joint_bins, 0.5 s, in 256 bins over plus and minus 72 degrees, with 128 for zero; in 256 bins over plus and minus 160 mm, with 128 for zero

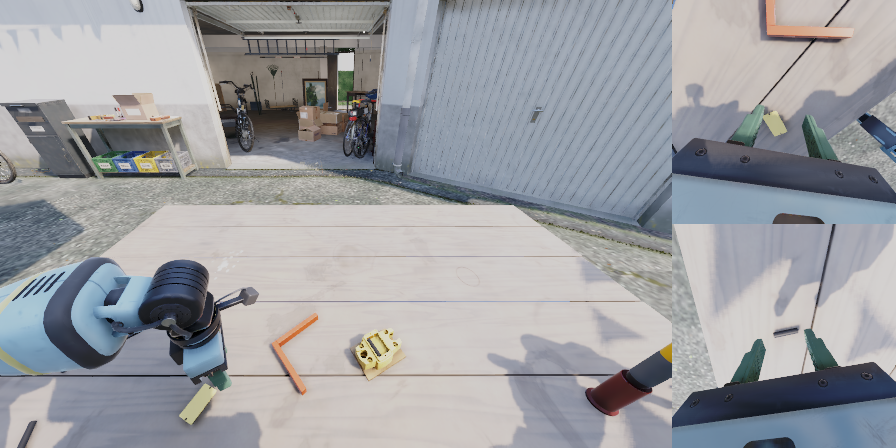R joints 93 84 -82 62 95 -75 -132, 386 -726 61, 0 0 -100, 95 31 0, 55. L joints 105 53 -87 125 -100 88 11, 407 215 104, 0 -1 -100, -88 -48 0, 55. Torso joints 400. Base. Camera 205 0 563, 83 0 -56, 0 -100 0

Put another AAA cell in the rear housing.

128 128 128 128 128 128 128 128 123 164 131 134 129 121 98 124 128 128 128 128
